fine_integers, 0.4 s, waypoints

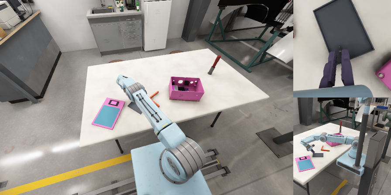R 621 135 797, -59 -31 -74, -46 89 0, 11. Base. Camera 14 166 1565, 61 -16 -78, -25 -97 0
62091,13519,79703,5809,-23517,2181,1100,0,0,0

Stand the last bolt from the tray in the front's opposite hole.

61160,12820,77861,5802,-23528,2185,1100,0,1,0
